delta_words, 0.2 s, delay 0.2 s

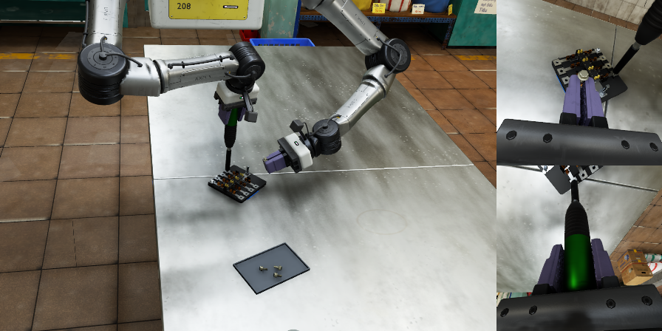R 14 676 1165, -14 96 23, -86 0 -52, 31. L 127 792 1118, -87 36 -34, -36 0 93, 4. Base. Camera 867, 5 58 81, 100 -9 0

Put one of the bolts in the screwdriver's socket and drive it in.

R down 5 tipaway 0 close 31 L right 0 close 4
